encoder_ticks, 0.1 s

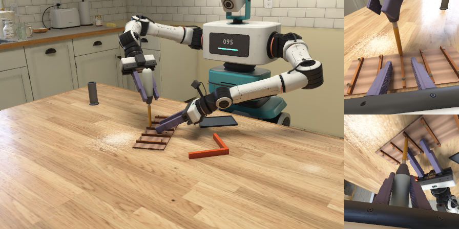R joints 109 31 -110 76 -46 46 142, 617 -33 904, 27 66 -70, -93 38 0, 35. L joints 81 38 -98 91 -71 16 -29, 592 -12 784, 41 -78 -47, -89 -46 0, 48. Torso joints 198. Base. Camera 1455 799 1275, -71 -62 -35, -65 76 -3
3288,2404,799,2915,1527,2569,3663,35,2967,2479,930,3084,1239,2234,1713,48,198,0,0,2048

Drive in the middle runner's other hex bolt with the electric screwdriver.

3287,2402,800,2911,1529,2571,3662,0,2969,2472,916,3076,1232,2242,1720,48,198,0,0,2048
